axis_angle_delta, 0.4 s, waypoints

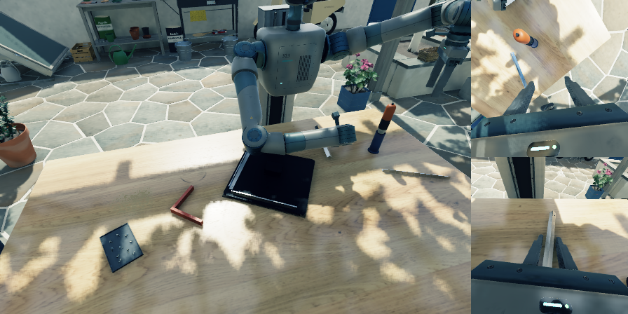R 368 71 18, -75 20 -63, 25 97 0, 34. L 513 402 290, 0 2 -100, -83 55 0, 80. Base. Camera 1225 -558 743, -75 17 -64, 24 97 -3

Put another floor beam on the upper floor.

right position: 0.0 0.0 -0.1; rotation: 0.99 -0.17 0.02 0.4; gripper: 0.0
left rotation: 0.45 -0.14 -0.88 0.1
